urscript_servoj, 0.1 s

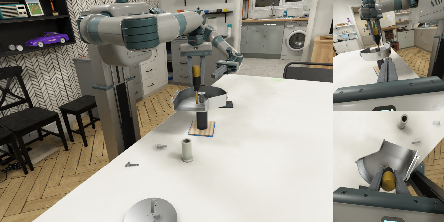R joints 90 25 -89 119 -90 91 -23, 484 -50 253, 0 1 -100, -89 -46 0, 36. L joints 51 67 -80 99 -19 63 -111, 458 219 201, -17 -97 -15, -99 17 0, 2. Torso joints 750. Base. Camera 925 -927 563, -52 74 -42, 83 55 -8
servoj([1.5703, 0.4353, -1.5483, 2.0798, -1.5648, 1.5847, -0.4035]) # right
rq_move(183) # right
servoj([0.8875, 1.1609, -1.3885, 1.7263, -0.3251, 1.1069, -1.9361]) # left
rq_move(252) # left
set_torso([0.750])
set_base([0.000, 0.000, 0.0000])

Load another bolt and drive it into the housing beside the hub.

servoj([1.5649, 0.4363, -1.5517, 2.0808, -1.5719, 1.5806, -0.4044]) # right
rq_move(255) # right
servoj([0.8886, 1.1606, -1.3892, 1.7260, -0.3263, 1.1065, -1.9341]) # left
rq_move(255) # left
set_base([0.000, 0.000, 0.0003])
